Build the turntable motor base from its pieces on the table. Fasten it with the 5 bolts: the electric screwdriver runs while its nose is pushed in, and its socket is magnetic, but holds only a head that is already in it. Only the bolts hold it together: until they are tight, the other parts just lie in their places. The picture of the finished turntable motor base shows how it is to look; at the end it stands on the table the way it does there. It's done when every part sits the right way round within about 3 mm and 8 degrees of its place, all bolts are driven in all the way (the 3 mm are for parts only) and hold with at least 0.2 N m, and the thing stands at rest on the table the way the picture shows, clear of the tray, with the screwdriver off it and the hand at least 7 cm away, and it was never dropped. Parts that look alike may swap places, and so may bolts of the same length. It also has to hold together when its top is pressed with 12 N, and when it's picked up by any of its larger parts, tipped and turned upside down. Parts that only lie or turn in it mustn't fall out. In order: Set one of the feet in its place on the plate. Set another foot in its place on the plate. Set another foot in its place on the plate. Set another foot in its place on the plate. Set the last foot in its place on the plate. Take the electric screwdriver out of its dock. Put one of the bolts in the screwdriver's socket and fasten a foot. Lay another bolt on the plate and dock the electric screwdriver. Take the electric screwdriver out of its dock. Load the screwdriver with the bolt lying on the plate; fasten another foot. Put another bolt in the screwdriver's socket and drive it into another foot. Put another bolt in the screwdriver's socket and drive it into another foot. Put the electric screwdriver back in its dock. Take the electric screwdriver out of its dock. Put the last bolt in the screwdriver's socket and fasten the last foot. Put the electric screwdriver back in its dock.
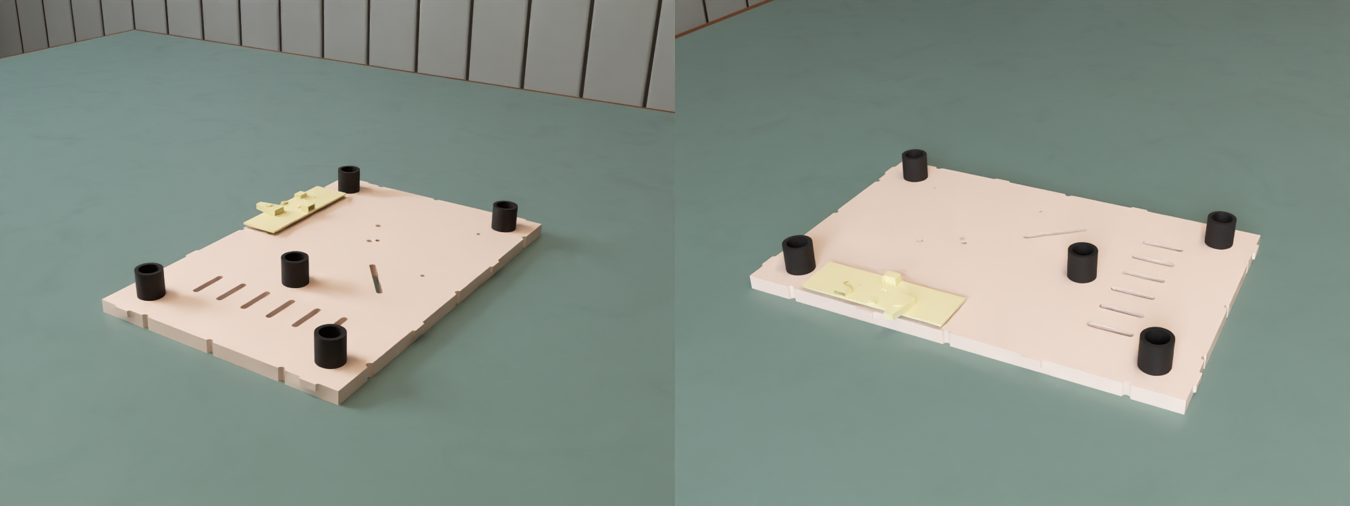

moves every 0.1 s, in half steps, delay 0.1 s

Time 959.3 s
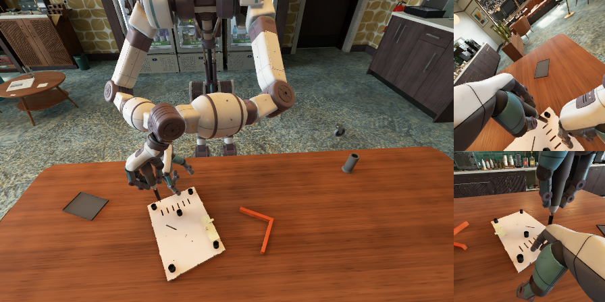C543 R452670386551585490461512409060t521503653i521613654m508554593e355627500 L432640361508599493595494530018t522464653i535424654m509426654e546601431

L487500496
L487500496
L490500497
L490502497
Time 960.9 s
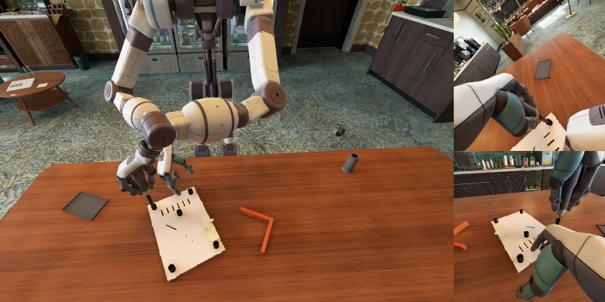C543 R453670386551585490461512409060t521503653i521613654m508554593e355627501 L425645359508600494595495531018t523464653i535423655m509426654e539602431

L500504500
L500502500
L500502500
hold
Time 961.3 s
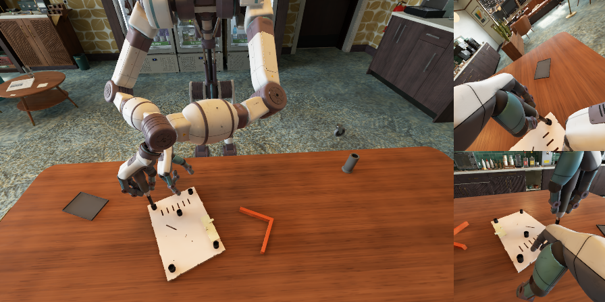C543 R452670386551585490461512409060t521503653i521613654m508554593e355627500 L425646359508600494595495531018t523464653i535423655m509426654e539603431

L500502502
hold
L500498500
hold
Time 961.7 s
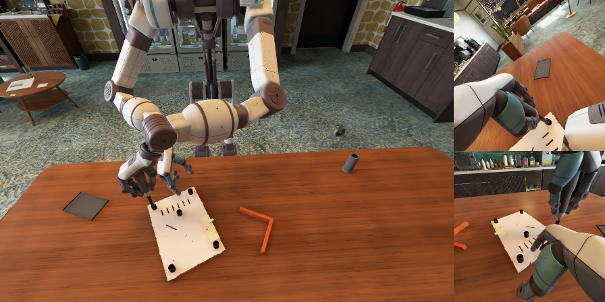C543 R452670386551585490461512409060t521503653i521613654m508554593e355627500 L425647359507600494595495531018t523464653i535423654m509426654e539603431

hold
hold
Lt505467487
Lt505467488
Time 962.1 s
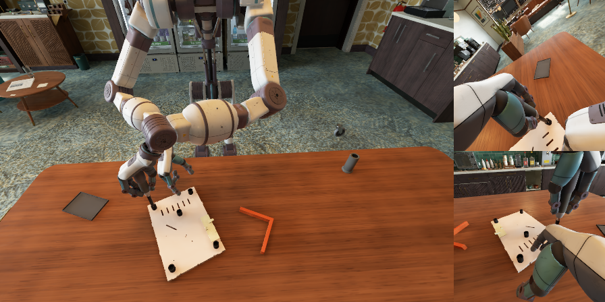C543 R452670386551585490461512409060t521503653i521613654m508554593e355627501 L425647359508600494595495531018t523464653i535423655m509426654e539603431

hold
hold
hold
L500504502
L500510502
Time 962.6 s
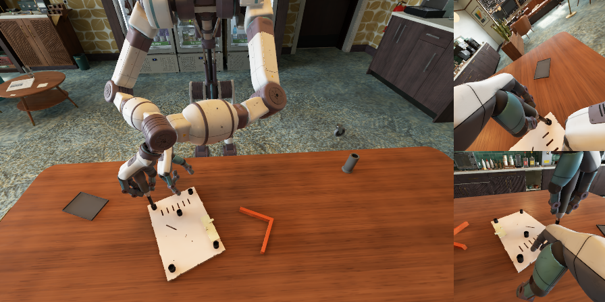C543 R452670386551585490461512409060t521503653i521613654m508554593e355627500 L425647359508600494595495531018t522464653i535424654m509426654e539603431

L500514502
L500514500
L500510500
Lt506467488
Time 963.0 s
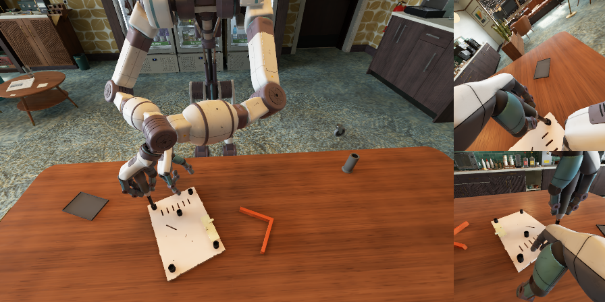C543 R453670386551585490461512409060t521503653i521613654m508554593e355627501 L425647359507600494595495531018t522464653i535424654m509426654e539603432

hold
L502506498
L504506497
L504508499
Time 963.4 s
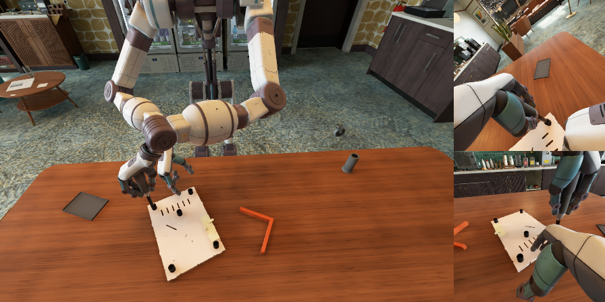C543 R453670386551585490461512409060t521503653i521613654m508554593e355627501 L425647359507600494595495531018t523464653i535423654m509426654e538603432

L504508501
L505508503
hold
L500508502
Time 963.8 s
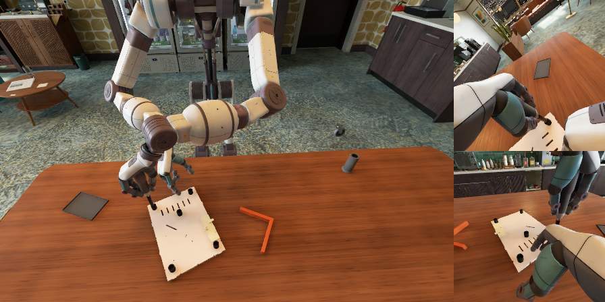C543 R453670386551585490461512409060t521503653i521613654m508554593e355627501 L425647359507600494595495531018t523464653i535424654m509426654e539604432

hold
L498508500
L500508498
L501508496
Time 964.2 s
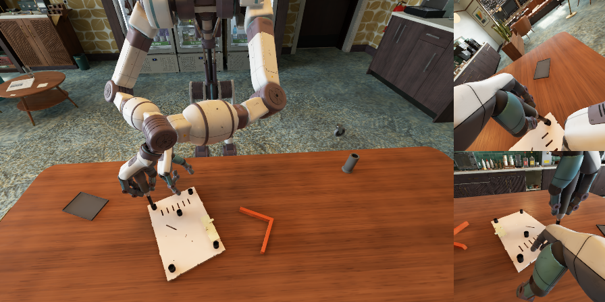C543 R453670386551585490461512409060t521503653i521613654m508554593e355627501 L425647359507600494595495531018t523464653i535424654m509426654e539603432

hold
hold
hold
hold
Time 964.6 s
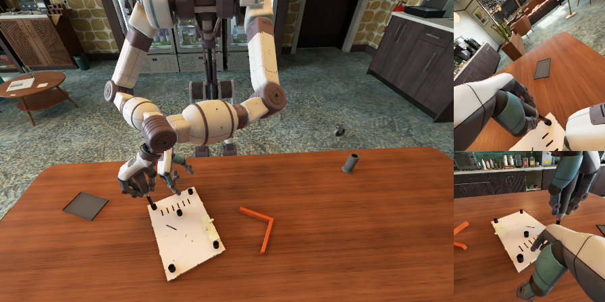C543 R453670386551585490461512409060t521503653i521613654m508554593e355627501 L425647359507600494595495531018t523464653i535423654m509426654e538603432

Le477532524
hold
L500510502
L504506501m500509496
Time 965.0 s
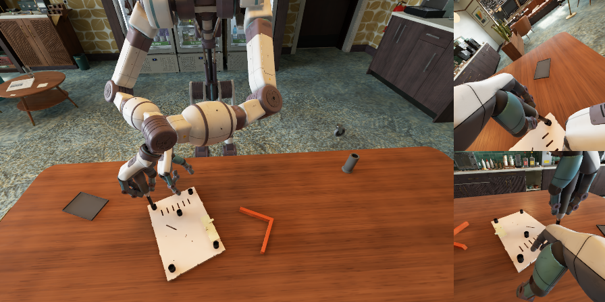C543 R453670386551585490461512409060t521503653i521613654m508554593e355627500 L425648359507600494595495530018t523464653i535424654m509426654e536607434

hold
L502508502
L500508498
L501508496
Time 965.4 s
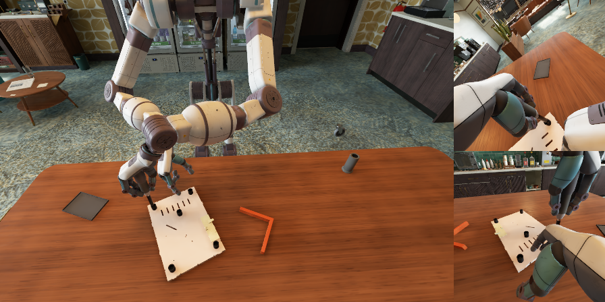C543 R453670386551585490461512409060t521503653i521613654m508554593e355627500 L425647359507600494595495531019t523464653i535423654m510426654e536607435

L505508495
L508508497
hold
L505508503
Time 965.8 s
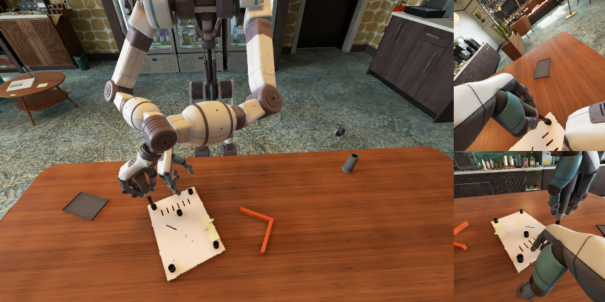C543 R452670386551585490461512409060t521503653i521613654m508554593e355627501 L425647359507600494595495530019t523464653i535424654m510426654e536607434

L503506506
L499498504
L494502503
L494508499
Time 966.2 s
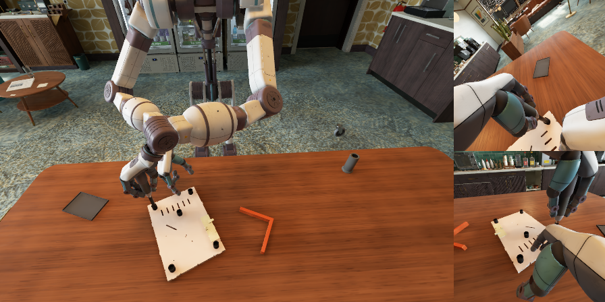C543 R452670385551585489461512409060t521503653i521613654m508554593e355627500 L426649359508600494595495531019t523464653i535424654m510426654e537608435

L497508496
L501510496
hold
hold
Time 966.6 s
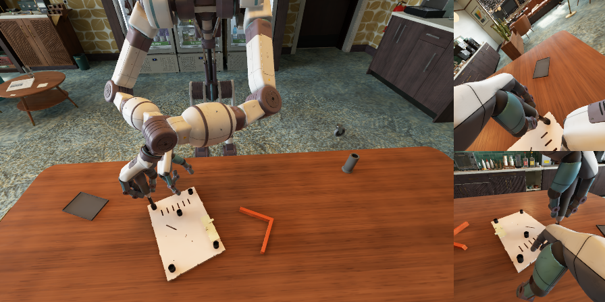C543 R452670386551585489461512409060t521503653i521613654m508554593e355626500 L425649359508600494595495530019t522464653i535424654m510426654e536608435

L502506500
hold
hold
Le484520516
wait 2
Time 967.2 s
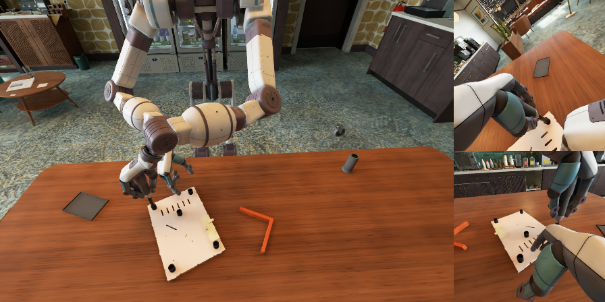C543 R453670386551585490461512409060t521503653i521613654m508554593e355627501 L425649359507600494595495530019t522464653i535424654m510426654e534610437

hold
hold
hold
hold
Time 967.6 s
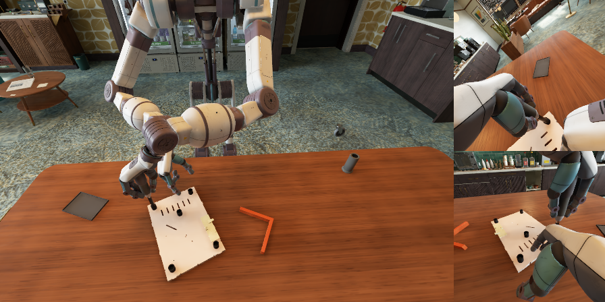C543 R453670386551585490461512409060t521503653i521613654m508554593e355626501 L425650359507600494595495530019t522464653i535424654m510426654e534610437

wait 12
L502508500
hold
L502510500
hold
hold
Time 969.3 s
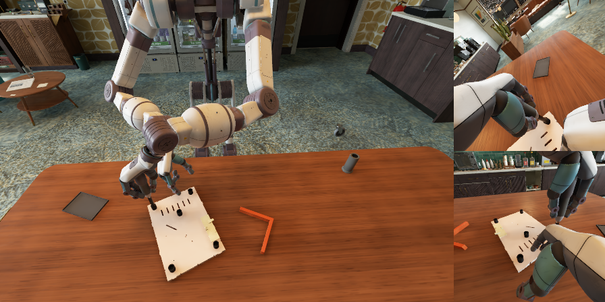C543 R453670386551585490461512409060t521503653i521613654m508554593e355626501 L425650359507600494595495530019t522464653i535424654m510426654e534610437

hold
L502510500t506466487
hold
hold
